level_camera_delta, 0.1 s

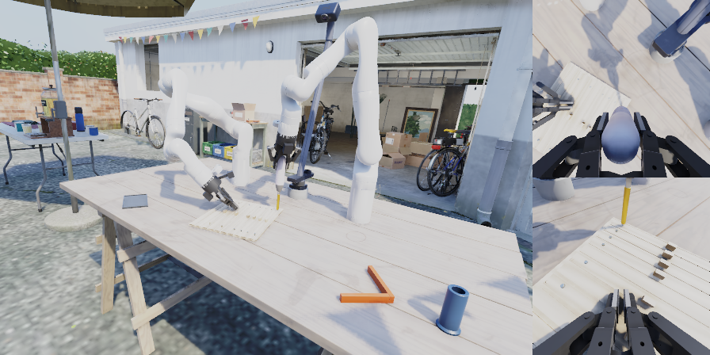R -108 430 1073, 71 70 7, 18 -8 -98, 6. L 75 255 1099, -8 94 34, 98 1 19, 36. Camera 466, 2 27 96, 100 -6 0

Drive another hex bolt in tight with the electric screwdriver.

R500507500499500501502 L499499502500500500464
